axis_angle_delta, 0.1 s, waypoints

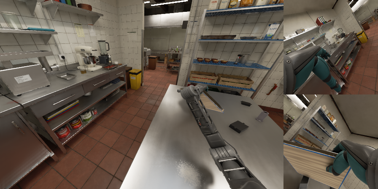R 343 -822 1030, -15 -64 -75, -9 -75 66, 19, tips 13 25 124, 21 59 125, 4 59 126, -14 59 123. L 569 241 1107, 47 -17 -87, -80 32 -50, 96, tips 15 12 123, 22 -106 124, 4 -106 125, -12 -107 122. Base. Head -46 30. Camera 223 -64 1384, 60 -62 -51, -71 -70 0

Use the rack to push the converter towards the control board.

right position: -0.4 -0.2 0.6; rotation: -0.99 0.13 0.02 4.1; gripper: 0.4; thumb: 0.8 4.3 -2.0; index: -0.2 -2.8 -1.5; middle: 0.1 -1.1 -0.6; ring: 0.1 -0.6 -0.2
left position: 0.0 -0.1 0.0; rotation: -0.96 -0.17 0.22 0.1; gripper: 9.6; thumb: 0.0 0.0 0.0; index: 0.0 0.0 0.0; middle: 0.0 0.0 0.0; ring: -0.1 0.1 0.0
base: -0.1 0.0 0.0
